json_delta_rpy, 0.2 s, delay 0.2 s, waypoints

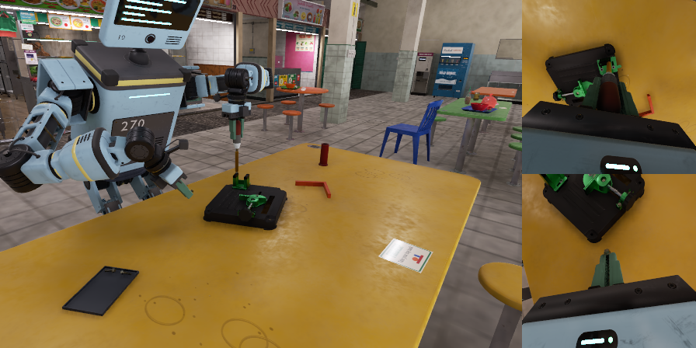R 523 -140 140, 10 58 -81, 99 -17 0, 4. L 416 190 240, -1 0 -100, -1 100 0, 30. Base. Camera 1229 -688 529, -58 74 -35, 78 63 3

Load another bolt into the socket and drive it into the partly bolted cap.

{"right": {"position": {"x": -0.1, "y": -0.5, "z": -0.8}, "rotation": {"roll": -0.3, "pitch": 0.0, "yaw": -0.5}, "grip": 0.00}, "left": {"position": {"x": -0.3, "y": -0.2, "z": -7.2}, "rotation": {"roll": -0.2, "pitch": -0.2, "yaw": 0.0}, "grip": 0.01}, "base": {"forward": 0.0, "left": 0.4, "turn_left": 0.0}}
